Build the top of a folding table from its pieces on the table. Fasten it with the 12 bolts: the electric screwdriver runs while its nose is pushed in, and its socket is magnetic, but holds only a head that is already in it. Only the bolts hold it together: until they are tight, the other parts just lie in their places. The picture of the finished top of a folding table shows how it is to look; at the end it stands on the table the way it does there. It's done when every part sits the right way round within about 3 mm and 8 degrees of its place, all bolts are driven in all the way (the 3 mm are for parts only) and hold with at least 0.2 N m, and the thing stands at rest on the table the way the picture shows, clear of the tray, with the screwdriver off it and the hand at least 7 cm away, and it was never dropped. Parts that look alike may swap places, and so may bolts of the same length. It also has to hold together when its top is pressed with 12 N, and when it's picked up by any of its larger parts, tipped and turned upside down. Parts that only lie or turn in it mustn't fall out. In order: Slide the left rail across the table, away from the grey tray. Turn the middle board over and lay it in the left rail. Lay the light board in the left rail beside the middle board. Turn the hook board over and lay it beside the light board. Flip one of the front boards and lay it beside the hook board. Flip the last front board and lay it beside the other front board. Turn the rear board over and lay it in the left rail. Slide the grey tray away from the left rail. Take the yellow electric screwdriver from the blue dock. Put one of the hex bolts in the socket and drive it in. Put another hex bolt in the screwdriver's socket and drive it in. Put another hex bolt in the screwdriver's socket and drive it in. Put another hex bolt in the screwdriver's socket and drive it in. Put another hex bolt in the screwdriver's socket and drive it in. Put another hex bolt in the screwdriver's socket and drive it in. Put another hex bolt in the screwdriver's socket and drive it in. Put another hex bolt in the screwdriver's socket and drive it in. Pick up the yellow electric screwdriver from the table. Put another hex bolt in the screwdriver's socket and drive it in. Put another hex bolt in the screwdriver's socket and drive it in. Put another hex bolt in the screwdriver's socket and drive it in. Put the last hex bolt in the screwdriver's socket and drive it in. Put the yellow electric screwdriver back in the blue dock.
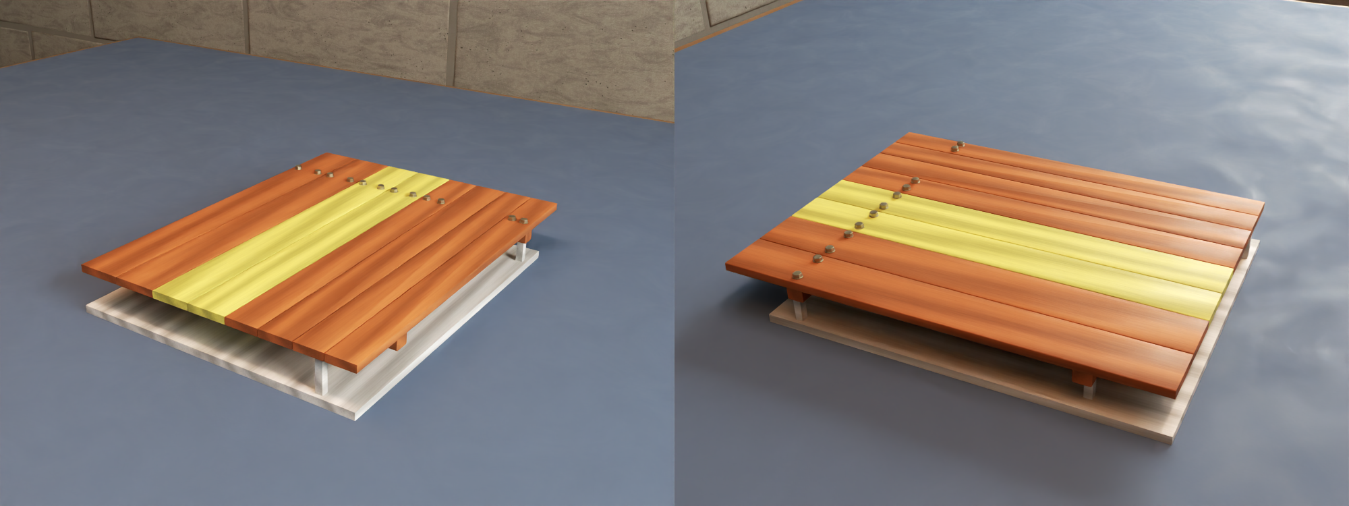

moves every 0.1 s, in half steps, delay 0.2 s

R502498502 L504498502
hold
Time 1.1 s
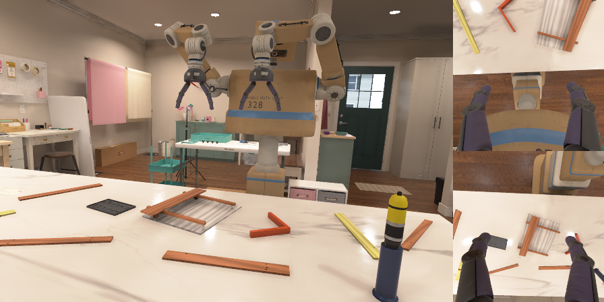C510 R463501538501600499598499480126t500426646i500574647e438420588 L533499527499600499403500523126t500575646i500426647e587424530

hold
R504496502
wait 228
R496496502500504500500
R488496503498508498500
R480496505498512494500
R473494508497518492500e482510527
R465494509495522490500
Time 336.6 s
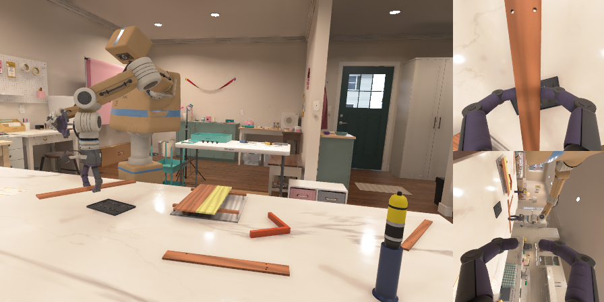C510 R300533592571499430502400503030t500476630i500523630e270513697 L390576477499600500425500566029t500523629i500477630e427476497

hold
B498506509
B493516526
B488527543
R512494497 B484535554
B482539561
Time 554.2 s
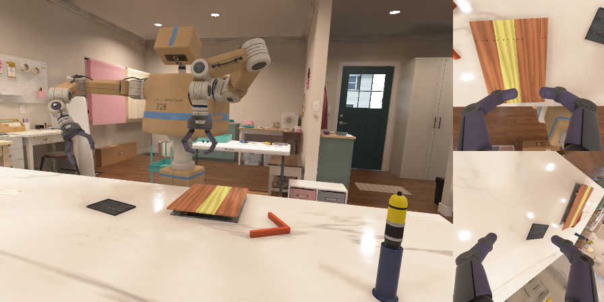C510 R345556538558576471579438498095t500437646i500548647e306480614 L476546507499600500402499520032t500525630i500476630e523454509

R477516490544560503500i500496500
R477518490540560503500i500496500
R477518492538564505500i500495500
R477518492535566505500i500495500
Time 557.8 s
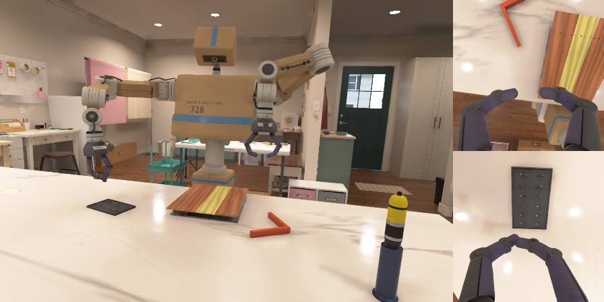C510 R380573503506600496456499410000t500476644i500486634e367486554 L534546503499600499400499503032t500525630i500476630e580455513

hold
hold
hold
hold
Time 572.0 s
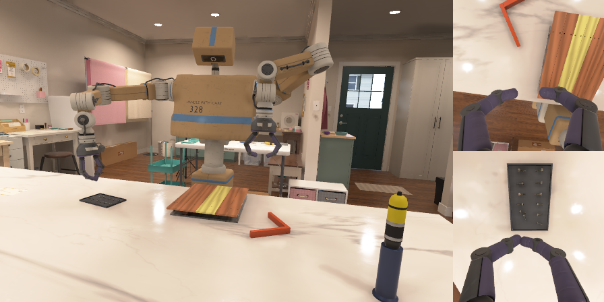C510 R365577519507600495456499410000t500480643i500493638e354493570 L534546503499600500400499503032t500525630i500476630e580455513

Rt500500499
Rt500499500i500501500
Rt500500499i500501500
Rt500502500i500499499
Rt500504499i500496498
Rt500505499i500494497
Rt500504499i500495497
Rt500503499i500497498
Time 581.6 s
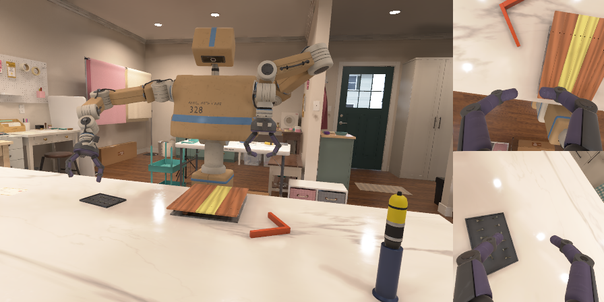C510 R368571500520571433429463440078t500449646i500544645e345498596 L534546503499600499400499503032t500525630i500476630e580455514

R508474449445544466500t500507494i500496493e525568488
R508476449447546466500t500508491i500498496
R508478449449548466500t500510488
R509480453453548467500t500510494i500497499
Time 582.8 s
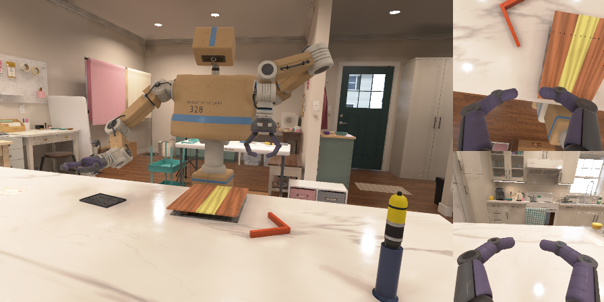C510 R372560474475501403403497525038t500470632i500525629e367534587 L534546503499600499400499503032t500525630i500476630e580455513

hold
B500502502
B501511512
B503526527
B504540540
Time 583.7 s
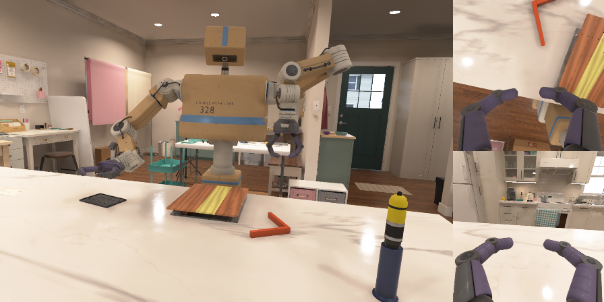C510 R401560457486501401401497514046t500468630i500531631e384534569 L559546504499600500400499492032t500525630i500476630e604455520

B502525526
B502512512
B505514515
B509526528
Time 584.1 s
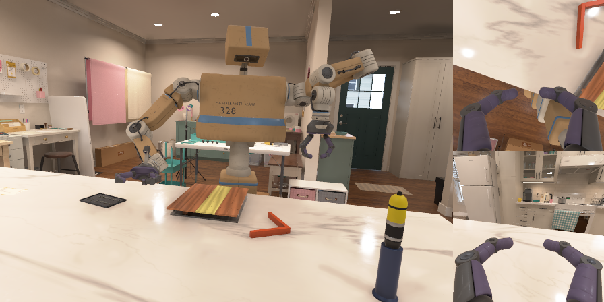C510 R435560443497501400400497503046t500468630i500531631e404534552 L587546508498600499402498480032t500525630i500476630e628455529

B513538541
B516548551
B516549553
B515546550
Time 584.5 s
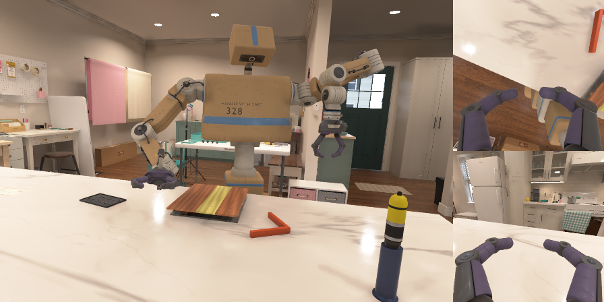C510 R450561436504501400400498496046t500468630i500531631e418534539 L597545510500600499403500474032t500525630i500476630e643455535

B512536540
B507521524
B505511513
B508513516
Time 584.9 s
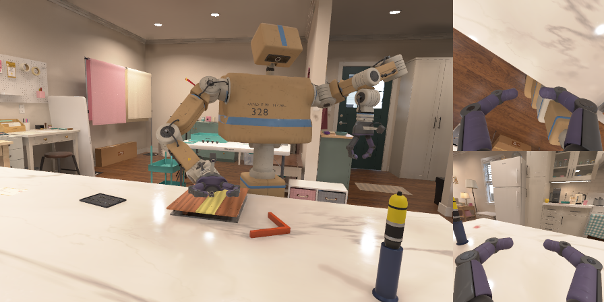C510 R499560421519501402402497481046t500468630i500531631e444534520 L632546517499600499409498459032t500525630i500476630e668455547

B516525529
B523536543
B527544552
B527545553
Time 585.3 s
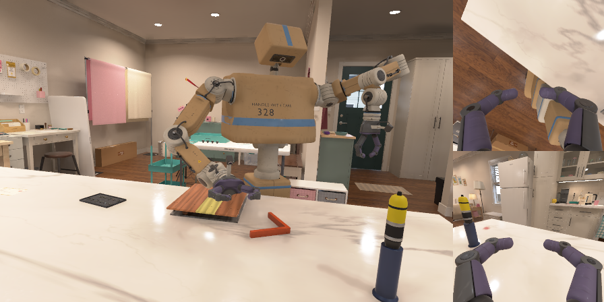C510 R514560416525501403403498475046t500468630i500531631e456534511 L641545521500600499411500453032t500525630i500476630e678455552

B525541549
B519530537
B512518522
hold
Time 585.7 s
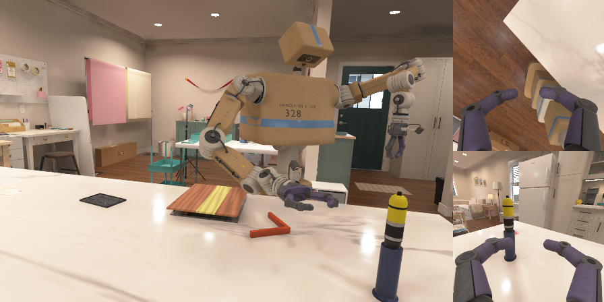C510 R558560407538501408408497462046t500468630i500531631e488534492 L670546528499600499419499442032t500525630i500476630e701455566

hold
hold
hold
hold
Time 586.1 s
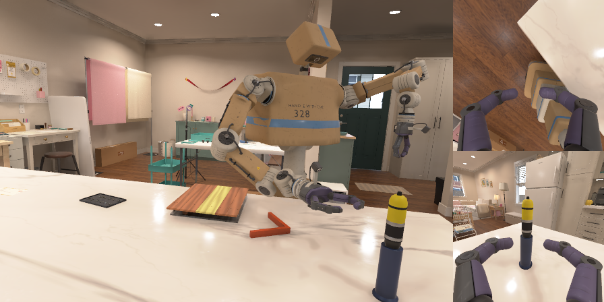C510 R573560405543501410410497457046t500468630i500531631e497534488 L678545532500600499422499438032t500525630i500476630e707455570

hold
hold
hold
hold
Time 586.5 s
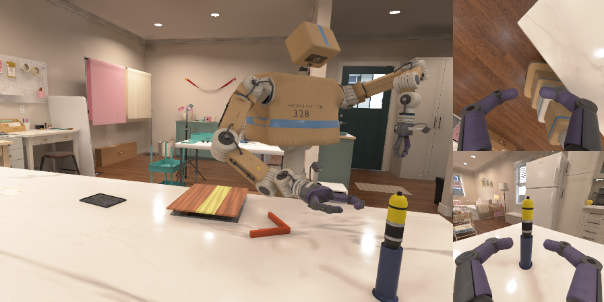C510 R574560405543501410410497457046t500468630i500531631e497534488 L679546532499600499422499437032t500525630i500476630e707455570

hold
hold
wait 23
R504496496
R509496485
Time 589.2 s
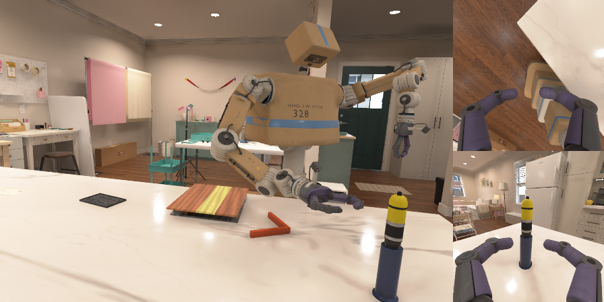C510 R574560405543501410410497457046t500468630i500531631e497534488 L679546532500600499422499438032t500525630i500476630e707455570

R520496466
R530496452500502500500
R534498445500502500500
R534496443500502500500
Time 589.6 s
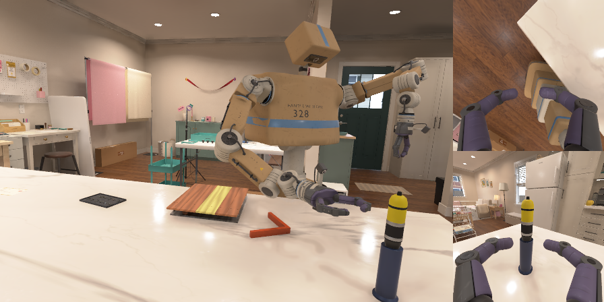C510 R577560400543501410410497457046t500468630i500531631e500534487 L679546532500600499422499438032t500525630i500476630e707455570

R528496450
R523496456
R516498467
R512496473
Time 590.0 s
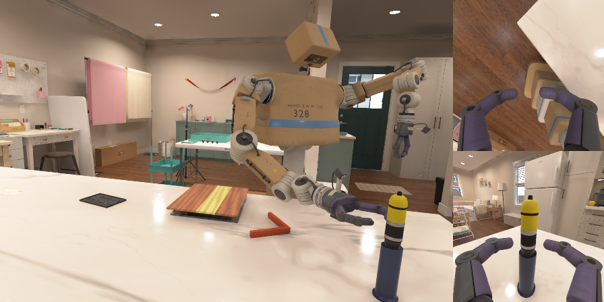C510 R584560388542500409409497458046t500468630i500531631e513534483 L679546532500600499422499438032t500525630i500476630e707455570

R509496481
R505496490
R502496496
R502496498
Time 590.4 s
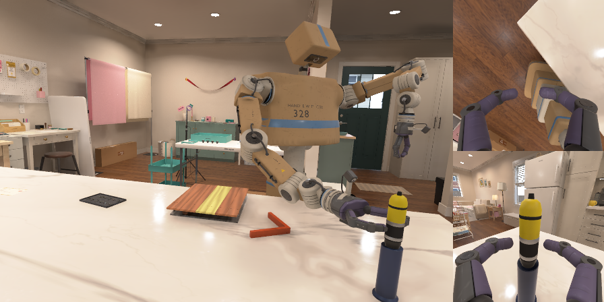C510 R586560382542501409409497458046t500468630i500531631e522533482 L679546532500600499422499438032t500525630i500476630e707455570

R500496500
hold
hold
R498496502
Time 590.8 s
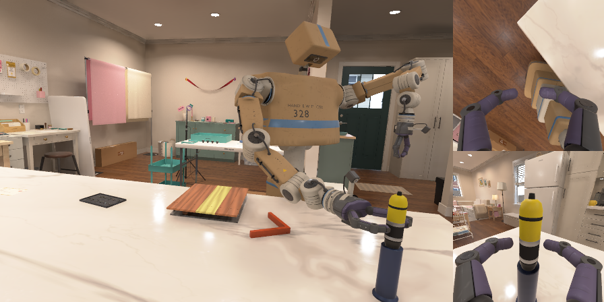C510 R587560381542501409409497458046t500468630i500531631e524532482 L679546532499600499422499438032t500525630i500476630e707455570

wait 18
Rt500504500i500495500
hold
Rt500504500i500495500
Rt500505500i500495500
Rt500505500i500495500
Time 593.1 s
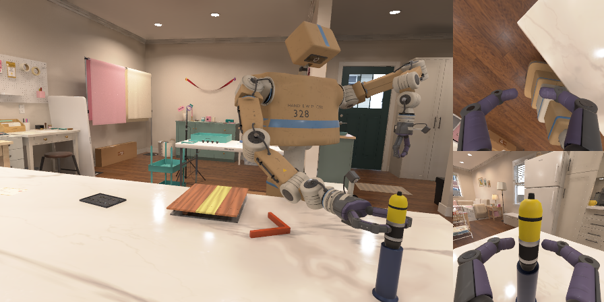C510 R587560381542501409409497458039t500472630i500527631e524532482 L679546532499600499422499438032t500525630i500476630e707455570

Ri500495500
Rt500503500i500495500
Ri500501500
Rt500503498i500492497
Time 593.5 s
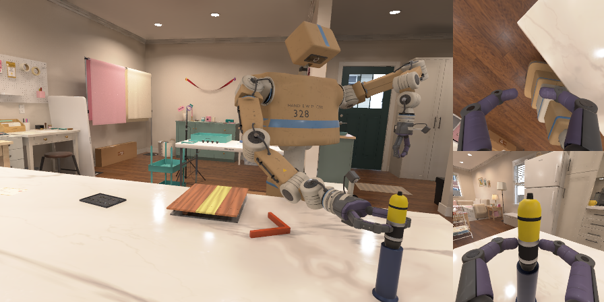C510 R587560381542501409409497458030t500476631i500523631e524532482 L679546532499600499422499438032t500525630i500476630e707455570

Rt500508495i500484492
Rt500512493i500477487
Ri500480488
Rt500514494i500478489
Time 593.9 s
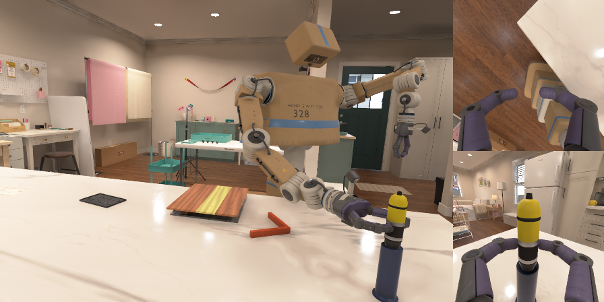C510 R587560381542501409409497458027t500477630i500521630e524532482 L679546532499600499422499438032t500525630i500476630e707455570

Ri500479490
Rt500513493
hold
Ri500479489
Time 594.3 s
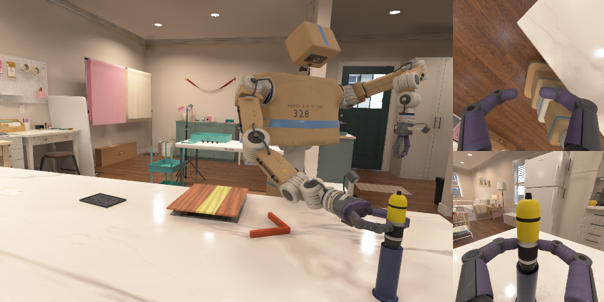C510 R587560381542501409409497458025t500478630i500520630e524532482 L679546532499600499422499438032t500525630i500476630e707455570

hold
R498492502t500513493
R498484502
R498472502e489488489
R498458502
R498446502
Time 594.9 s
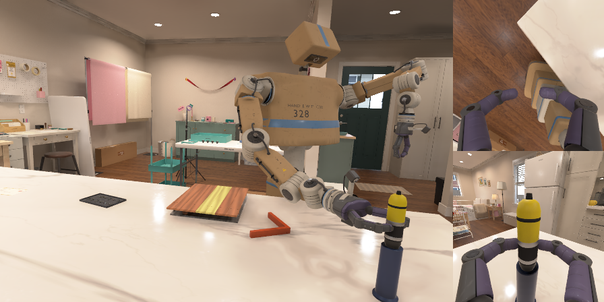C510 R587560381542501409409497458025t500478630i500520630e523532481 L679546532499600499422499438032t500525630i500476630e707455570

R498436502
R498426502
R498424504e470470480
R500424504
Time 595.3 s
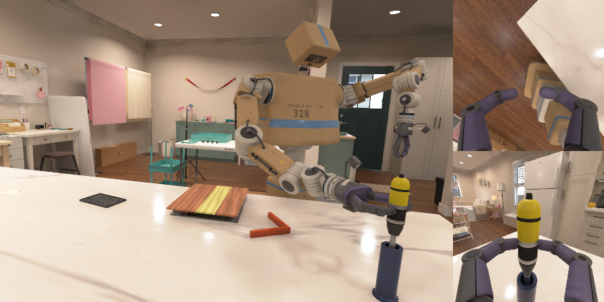C510 R587551381542501409409497458025t500478630i500520630e516529478 L679546532499600499422499438032t500525630i500476630e707455570

R500426502
R500440502
R498456502
R498472502
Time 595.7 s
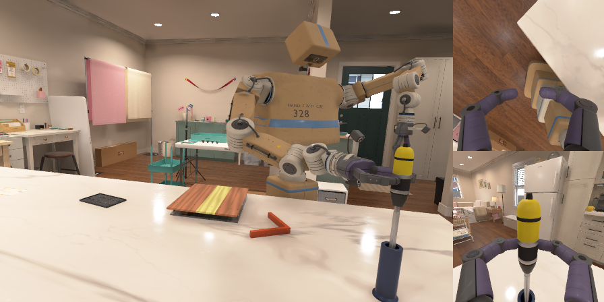C510 R587534381542501409409497458025t500478630i500520630e509523475 L679546532499600499422499438032t500525630i500476630e707455570

R500486502
hold
hold
hold
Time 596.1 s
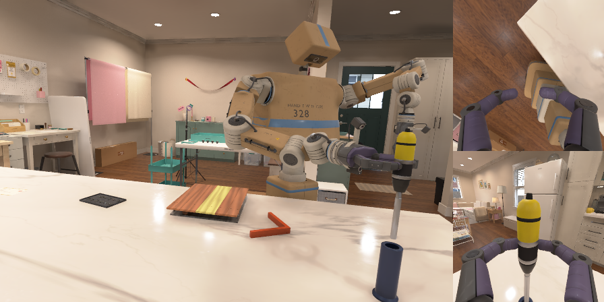C510 R587529381542501409409497458025t500478630i500520630e508521474 L679546532500600499422499438032t500525630i500476630e707455570

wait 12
Ri500479490
hold
hold
hold
hold
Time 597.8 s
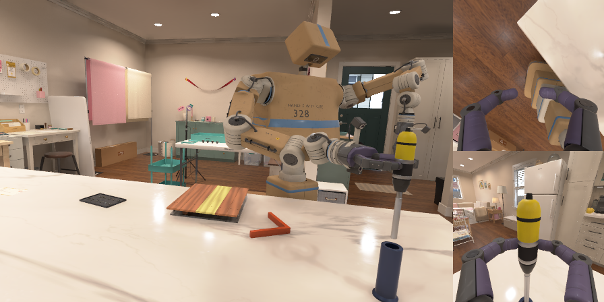C510 R587529381542501409409497458025t500478630i500520630e508521474 L679546532500600499422499438032t500525630i500476630e707455570

hold
hold
hold
hold
hold
hold
hold
Rt500514492
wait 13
Lt500500501i500500501
Lt500507508i500492508
Lt500522515i500475516
Lt500540516i500462516
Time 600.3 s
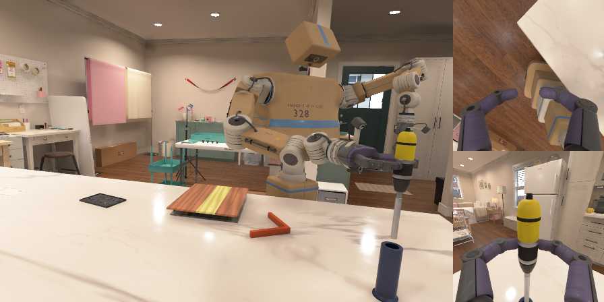C510 R587529381542501409409497458025t500478630i500520630e508521474 L679546532500600499422499438032t500525630i500476630e707455570

Lt500537509i500460508
hold
Lt500513498i500487499
Li500496499
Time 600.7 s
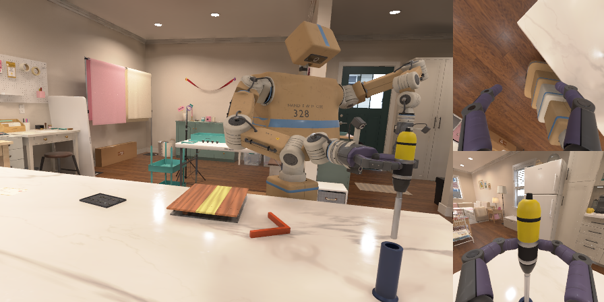C510 R587529381542501409409497458025t500478630i500520630e508521474 L679546532500600499422499438106t500562648i500439648e707455570

hold
hold
hold
hold
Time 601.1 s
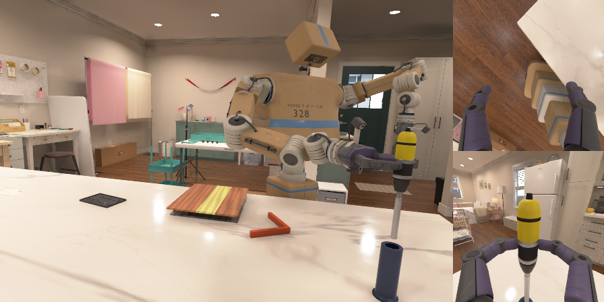C510 R587529381542501409409497458025t500478630i500520630e508521474 L679546532500600499422499438126t500575646i500426647e707455570

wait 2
R500494506 L496496500500496500500t500488500i500512500
R505496514500498500500e500496496 L492492499500486500500
R510496523500494500500 L483488493500474500500t500489500i500511500
R513496533500492500500 L473482490500460500500t500493499i500511499
R517498545500488500500 L463478485500444500500t500494500i500512500
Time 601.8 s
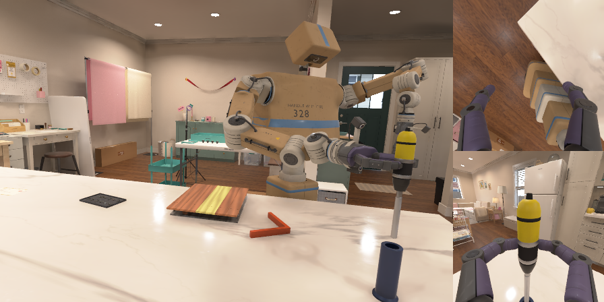C510 R587529382542501409410497458025t500478630i500520630e507521474 L678545531499600499425499434113t500565647i500436647e707455569

R524498554500486500500 L456474479500430500500t500494500i500512500
R529496566500482500500 L448468472500418500500t500494500i500513500
R534498574500480500500e482500505 L441464468500406500500t500493500i500512500e457478455
R536498578500478500500 L435460467500398500500t500492500i500512500e449468458
